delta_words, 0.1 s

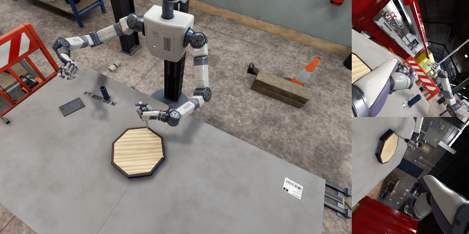R -560 719 684, -21 19 -96, 98 0 -21, 6, tips 17 32 106, 18 62 108, 6 43 74, -10 40 66, -21 39 60. L -178 815 604, -71 -6 70, 69 15 71, 0, tips 36 -65 102, 20 -35 72, 5 -33 72, -9 -29 69, -21 -28 67. Base. Camera 1048, 4 84 54, 100 -5 0

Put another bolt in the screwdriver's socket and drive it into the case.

R right 0 tipaway 0 close 1t500500500i500500500m500501500r500501499l500500499 L down 1 tipaway 0t497495497i502492483m499489484r498489484l499488478 B500500500
